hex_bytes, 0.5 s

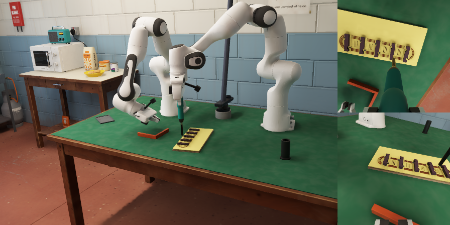R -110 646 1893, 87 42 -26, -22 -15 -96, 10. L 26 491 1711, 0 100 0, -16 0 -99, 34. Camera 729, -2 30 95, 100 7 0

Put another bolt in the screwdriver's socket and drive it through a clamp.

6285C93D28EF4D5508E0881882B90C800800801FC8
